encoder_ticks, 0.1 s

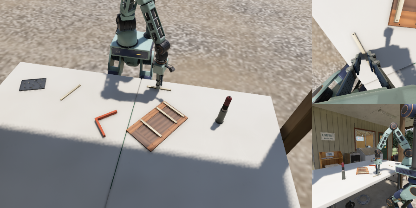R joints -26 25 23 130 -20 28 -12, 282 262 36, 0 0 -100, 97 -24 0, 24. Torso joints 280. Base. Camera 1333 349 1035, -66 -6 -75, -15 99 5
1753,2331,2305,3524,1820,2372,1914,24,280,0,0,2048

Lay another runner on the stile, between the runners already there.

1780,2345,2331,3520,1789,2372,1815,24,280,0,0,2048
